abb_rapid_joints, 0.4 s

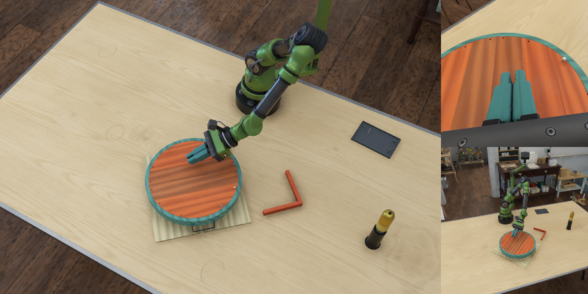R joints -28 36 -60 134 -95 29 -39, 263 -315 123, -1 -87 -49, -100 -2 6, 6. Camera 1132 -463 1468, -54 15 -83, 28 96 -1
MoveAbsJ [-27.9,36.2,-60.3,133.9,-94.9,28.8,-38.7], vmax, fine, tool0;
g_MoveTo 6.0;

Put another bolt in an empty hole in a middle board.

MoveAbsJ [-17.5,40.0,-58.9,135.6,-124.8,30.1,-8.7], vmax, fine, tool0;
g_MoveTo 0.1;
